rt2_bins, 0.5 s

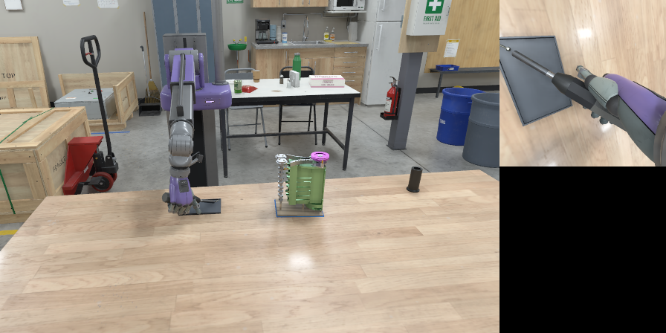R 777 -20 33, -37 -44 -82, 75 37 -55, 0, tips 65 96 79, 21 44 88, 5 35 82, -11 32 77, -28 39 73. Base. Camera 1826 120 659, -90 10 -42, 11 99 -1

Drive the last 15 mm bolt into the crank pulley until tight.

0 130 136 128 128 129 138 255 128 128 128 128 128 128 128 128 128 128 128 128 128 128 128 128 128 128
